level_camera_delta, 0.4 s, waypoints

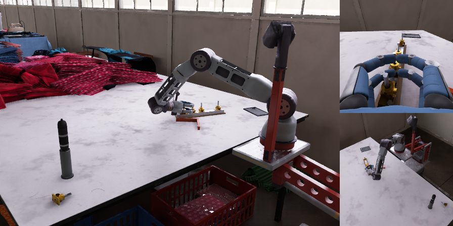R 140 574 1767, 83 20 52, 54 -3 -84, 0, tips 18 -8 130, 18 7 130, -18 10 131, -18 -10 132. Base. Camera 635, 1 33 94, 100 -2 0

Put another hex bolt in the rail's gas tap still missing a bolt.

R500503500t500500500i500500500m500496498r500504498
